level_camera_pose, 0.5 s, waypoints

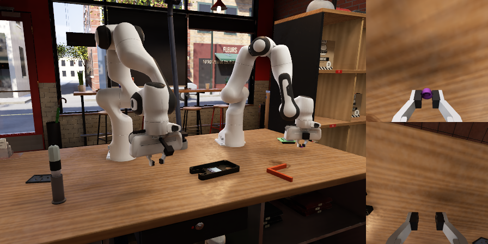R -97 310 866, -1 100 0, -85 0 -53, 26. L 697 401 1399, 0 100 0, 100 0 -1, 15. Camera 451, 0 18 98, 100 0 0
R476578466499600500415500447026 L674600600500600500600500499015

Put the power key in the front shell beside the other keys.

L651594587499600500600501508010
